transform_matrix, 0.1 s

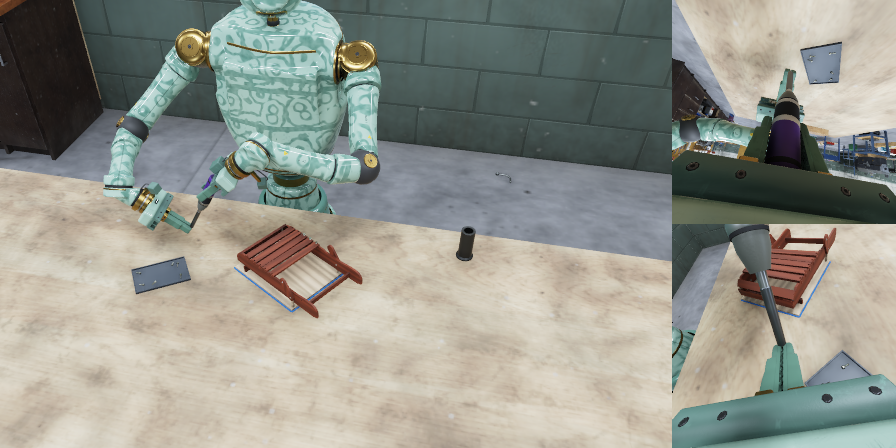R 479 -156 103, -7 80 -60, 100 8 0, 2. L 474 -87 233, 6 -74 -67, 100 8 0, 32. Base. Camera 1659 533 1214, -74 -17 -65, -22 98 0
right matrix: -0.047 0.997 -0.066 0.479 0.595 0.081 0.800 -0.156 0.802 -0.001 -0.597 0.103; gripper: 0.002
left matrix: -0.050 0.997 0.059 0.474 0.667 0.078 -0.741 -0.087 -0.743 0.002 -0.669 0.233; gripper: 0.032
base: 0.000 0.000 0.000

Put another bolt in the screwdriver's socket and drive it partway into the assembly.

right matrix: -0.048 0.997 -0.067 0.479 0.594 0.082 0.800 -0.156 0.803 -0.001 -0.596 0.102; gripper: 0.017
left matrix: -0.049 0.997 0.062 0.474 0.663 0.079 -0.744 -0.088 -0.747 0.005 -0.665 0.233; gripper: 0.000
